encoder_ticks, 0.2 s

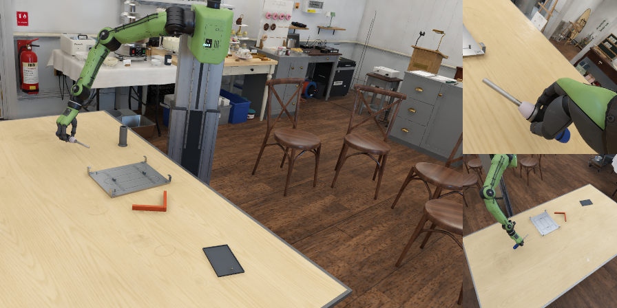R joints -51 58 66 -1 90, 125 -623 835, -7 4 -100, 77 -63 -8, 26, tips 16 27 124, 24 68 126, 6 68 125, -10 43 56. Torso joints 872. Base. Camera 2023 -376 1657, -88 26 -40, 21 97 15
1469,2708,2804,2042,3071,26,16,27,124,24,68,126,6,68,125,-10,43,56,872,0,0,2048

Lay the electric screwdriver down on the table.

1467,2710,2805,2041,3072,11,17,57,112,22,54,121,6,53,119,-10,43,56,872,0,0,2048
